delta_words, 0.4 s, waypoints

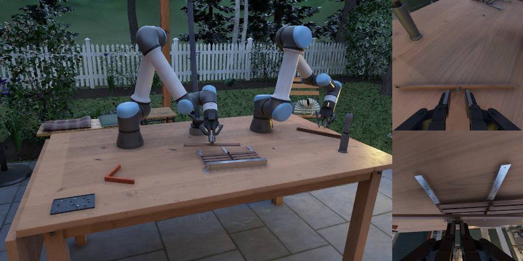R 85 525 1419, 4 75 -66, 100 0 6, 7. L 796 549 1751, -38 77 -51, -81 -1 59, 26. Camera 612, 0 32 95, 100 -1 0

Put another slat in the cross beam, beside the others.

R right 68 down 14 away 16 tipnear 8 ccw 8 tipright 1 close 7 L right 0 tipaway 0
